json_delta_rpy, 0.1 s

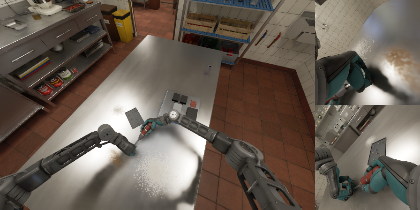R 432 88 807, -75 59 -30, 66 65 -37, 27, tips 14 26 124, 23 67 125, 6 68 126, -11 43 56. L 337 165 760, 15 -16 -98, 65 76 -2, 0, tips 19 -39 107, 19 -52 108, 6 -45 63, -10 -43 56. Base. Head 1 58. Camera 228 1 1478, 52 1 -85, 1 -100 0

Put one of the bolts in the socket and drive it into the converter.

{"right": {"position": {"x": -1.8, "y": 1.5, "z": 0.8}, "grip": 0.12}, "left": {"rotation": {"roll": -1.2, "pitch": -2.0, "yaw": 0.1}}}
